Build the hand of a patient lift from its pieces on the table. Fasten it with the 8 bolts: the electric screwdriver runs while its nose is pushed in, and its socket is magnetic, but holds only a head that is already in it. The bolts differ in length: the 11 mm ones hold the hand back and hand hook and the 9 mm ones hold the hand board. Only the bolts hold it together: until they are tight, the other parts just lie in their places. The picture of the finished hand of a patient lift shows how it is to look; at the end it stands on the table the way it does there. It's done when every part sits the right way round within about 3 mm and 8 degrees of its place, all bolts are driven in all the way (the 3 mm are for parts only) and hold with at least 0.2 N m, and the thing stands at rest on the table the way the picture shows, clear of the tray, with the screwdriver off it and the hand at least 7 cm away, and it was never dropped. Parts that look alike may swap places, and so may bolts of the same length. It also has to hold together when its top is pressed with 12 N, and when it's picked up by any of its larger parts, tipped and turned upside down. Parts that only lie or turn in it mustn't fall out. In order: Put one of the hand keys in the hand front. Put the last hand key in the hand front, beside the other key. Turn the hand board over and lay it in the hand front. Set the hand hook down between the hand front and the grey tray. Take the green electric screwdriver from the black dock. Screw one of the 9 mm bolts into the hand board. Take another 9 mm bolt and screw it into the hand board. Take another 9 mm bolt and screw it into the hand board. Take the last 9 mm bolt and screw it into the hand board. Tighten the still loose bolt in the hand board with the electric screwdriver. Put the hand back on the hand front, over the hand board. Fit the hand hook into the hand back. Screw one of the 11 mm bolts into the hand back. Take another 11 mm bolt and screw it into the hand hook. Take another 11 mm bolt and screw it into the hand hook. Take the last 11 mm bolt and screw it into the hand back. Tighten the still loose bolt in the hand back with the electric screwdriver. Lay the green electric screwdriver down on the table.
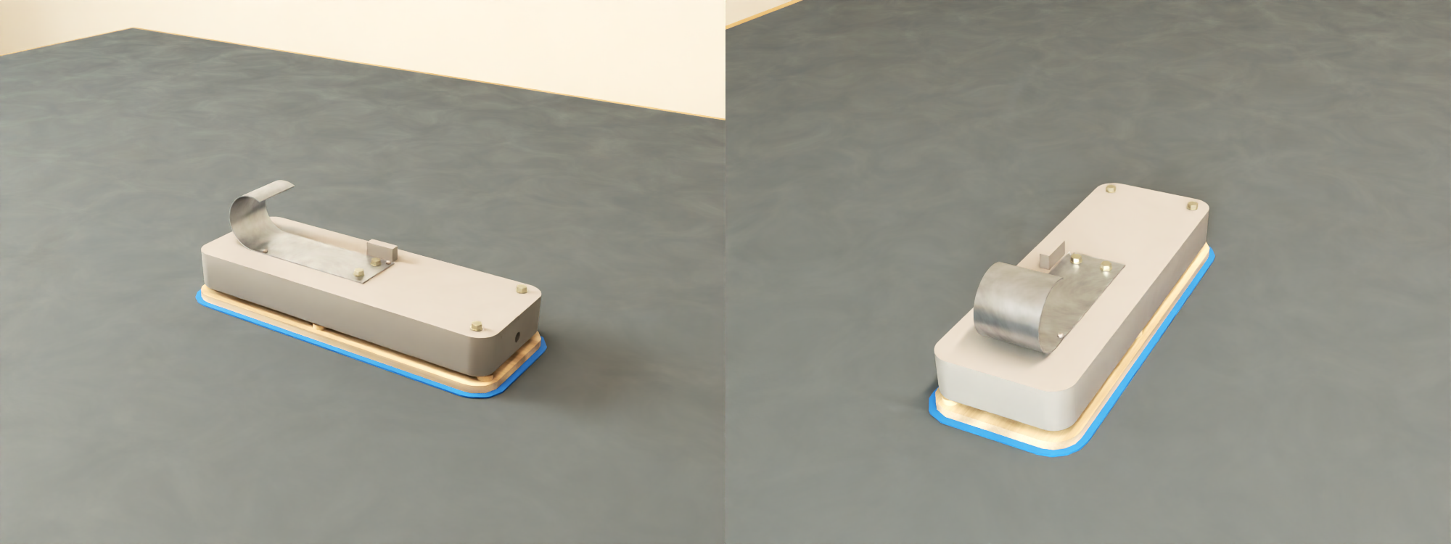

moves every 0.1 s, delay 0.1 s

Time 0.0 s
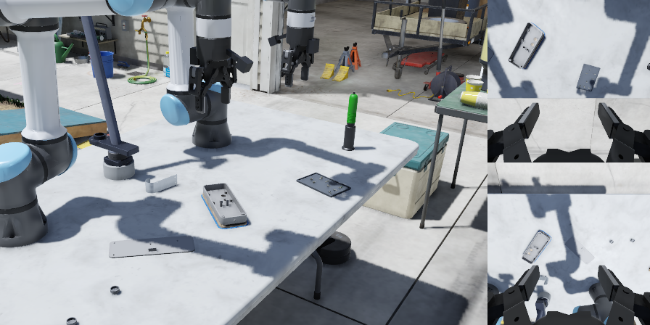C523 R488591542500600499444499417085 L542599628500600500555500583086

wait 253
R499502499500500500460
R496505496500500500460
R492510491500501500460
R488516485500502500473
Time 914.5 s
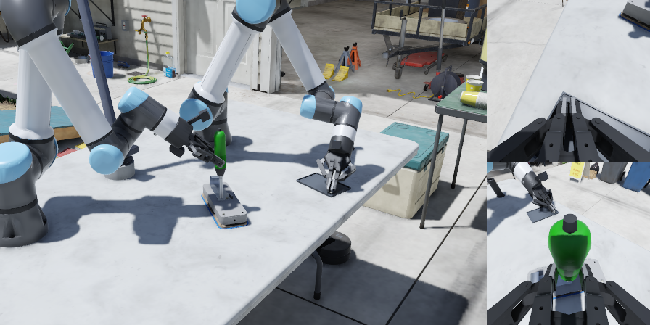C523 R488647597579560510513499401032 L573681629474571434407500536000

R500503500 L499500501500500500500
hold
L500502499
L500502499
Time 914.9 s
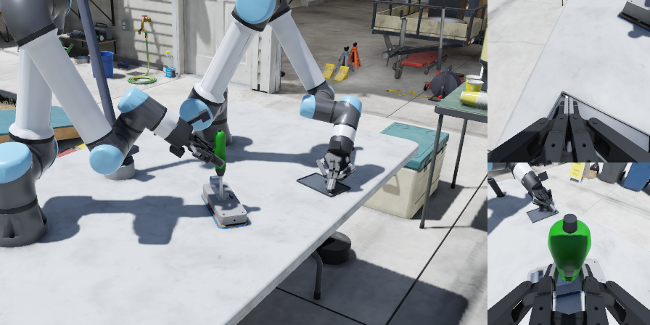C523 R488647597579560510513499401032 L573681629474571434407500536000

R500503499 L500500500
hold
R500503500
L500502499
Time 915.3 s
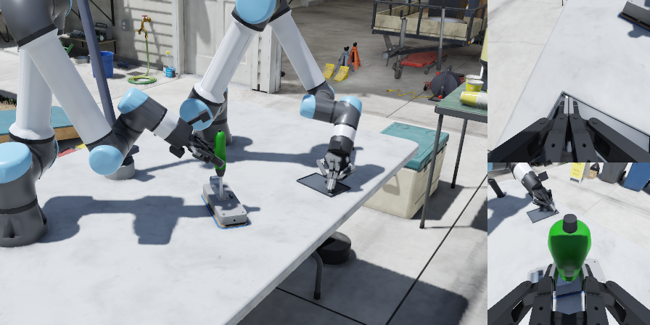C523 R488647597579560510513499401032 L573681629474571434407500536000

R500503500 L500500500
hold
L500502499
hold
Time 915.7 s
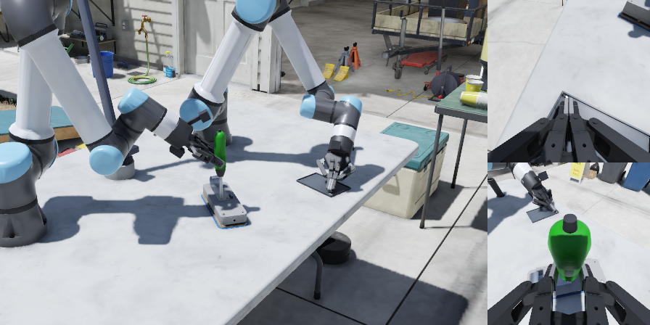C523 R488647597579560510513499401032 L573681629474571434407500536000

L500500500
R500503500
hold
R500503500 L500502499
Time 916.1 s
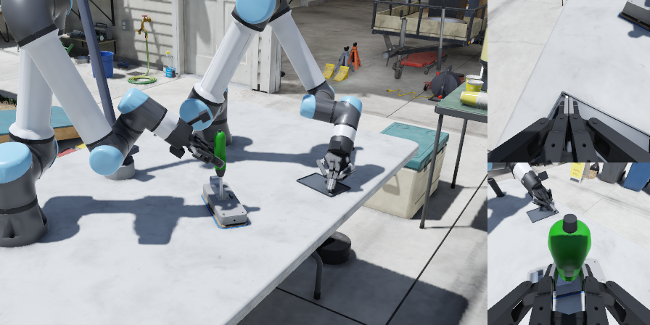C523 R488647597579560510513499401032 L573681629474571434407500536000

L500500500
hold
R500503500 L500502499
hold
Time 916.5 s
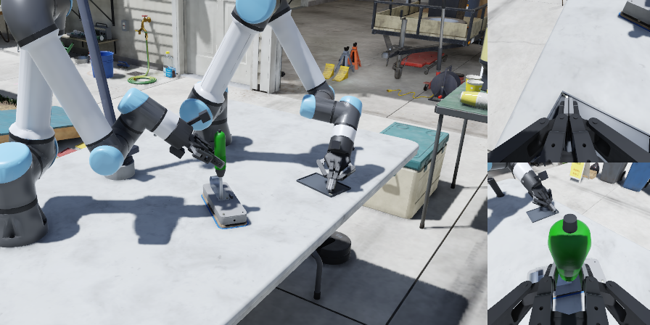C523 R488647597579560510513499401032 L573681629474571434407500536000

L500500500
hold
hold
R500503500 L500502499
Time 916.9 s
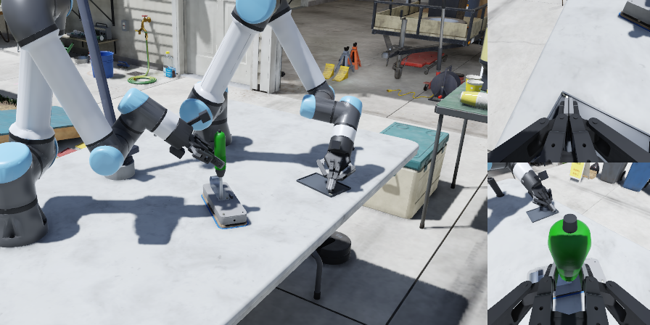C523 R488648597579560510513499401032 L573681629474571434407500536000

L500500500
hold
R500503500 L500502500
hold
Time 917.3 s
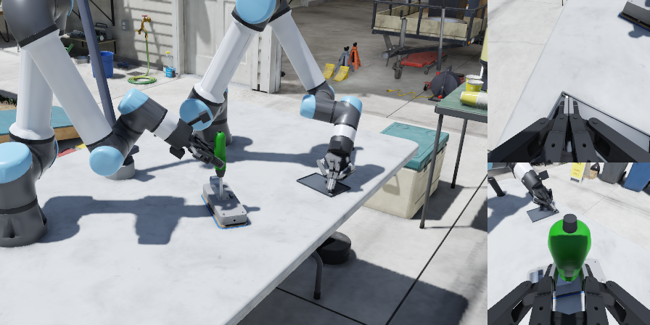C523 R488648597579560510514498401032 L573681629474571434407500536000

L500500500
hold
hold
L500502499
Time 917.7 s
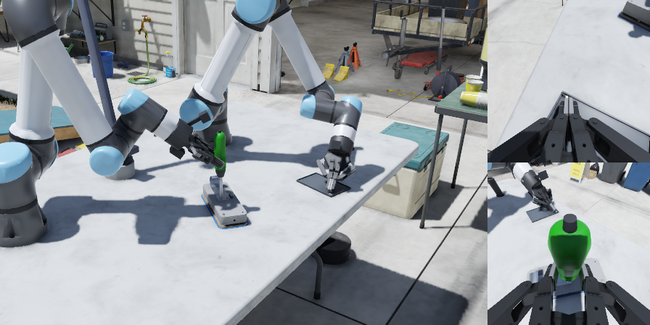C523 R488648597579560510513499401032 L573681629474571434407500536000

R500503499 L500500500
hold
L500502499
R500503500
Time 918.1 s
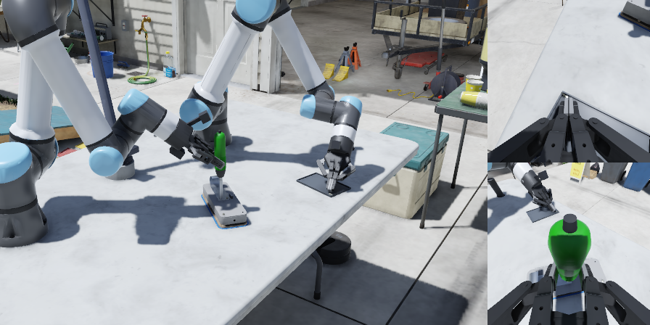C523 R488648597579560510513499401032 L573681629474571434407500536000

L500500500
hold
hold
R500502499500499501500 L499502500
